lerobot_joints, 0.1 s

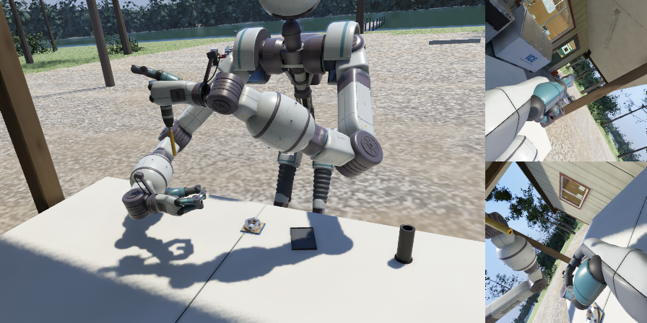R joints 61 37 -46 72 149 -76 -5, 668 -111 178, -69 71 14, 72 70 0, 0, tips 24 50 133, 28 66 135, 9 55 87. L joints 79 15 -44 97 100 -47 58, 662 -239 511, -58 -82 1, -82 57 8, 0, tips 84 -118 98, 32 -44 78, 7 -44 74. Torso joints 470. Base. Camera 1448 436 675, -81 -43 -39, -43 90 -8
{"right_j1.pos": 60.8, "right_j2.pos": 37.1, "right_j3.pos": -46.4, "right_j4.pos": 71.9, "right_j5.pos": 149.0, "right_j6.pos": -76.4, "right_j7.pos": -4.9, "right_grip.pos": 0, "right_thumb_x.pos": 24.5, "right_thumb_y.pos": 50.3, "right_thumb_z.pos": 132.6, "right_index_x.pos": 27.7, "right_index_y.pos": 66.2, "right_index_z.pos": 134.9, "right_middle_x.pos": 8.9, "right_middle_y.pos": 54.6, "right_middle_z.pos": 86.6, "left_j1.pos": 79.2, "left_j2.pos": 14.9, "left_j3.pos": -43.6, "left_j4.pos": 97.5, "left_j5.pos": 99.6, "left_j6.pos": -46.5, "left_j7.pos": 57.6, "left_grip.pos": 0, "left_thumb_x.pos": 84.1, "left_thumb_y.pos": -117.6, "left_thumb_z.pos": 98.4, "left_index_x.pos": 31.8, "left_index_y.pos": -44.1, "left_index_z.pos": 78.1, "left_middle_x.pos": 6.7, "left_middle_y.pos": -43.5, "left_middle_z.pos": 73.9, "t1.pos": 470.5, "forward.pos": 0.0, "left.pos": 0.0, "turn_left.pos": 0.0}

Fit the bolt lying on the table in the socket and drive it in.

{"right_j1.pos": 60.8, "right_j2.pos": 37.1, "right_j3.pos": -46.3, "right_j4.pos": 72.0, "right_j5.pos": 149.0, "right_j6.pos": -76.4, "right_j7.pos": -4.9, "right_grip.pos": 0, "right_thumb_x.pos": 24.8, "right_thumb_y.pos": 51.0, "right_thumb_z.pos": 132.7, "right_index_x.pos": 27.7, "right_index_y.pos": 65.4, "right_index_z.pos": 134.6, "right_middle_x.pos": 8.9, "right_middle_y.pos": 54.7, "right_middle_z.pos": 86.0, "left_j1.pos": 79.4, "left_j2.pos": 15.0, "left_j3.pos": -43.7, "left_j4.pos": 97.5, "left_j5.pos": 99.5, "left_j6.pos": -46.7, "left_j7.pos": 57.6, "left_grip.pos": 0, "left_thumb_x.pos": 83.2, "left_thumb_y.pos": -118.2, "left_thumb_z.pos": 98.5, "left_index_x.pos": 32.4, "left_index_y.pos": -49.2, "left_index_z.pos": 73.5, "left_middle_x.pos": 6.8, "left_middle_y.pos": -48.5, "left_middle_z.pos": 69.1, "t1.pos": 470.6, "forward.pos": 0.1, "left.pos": 0.1, "turn_left.pos": 0.0}
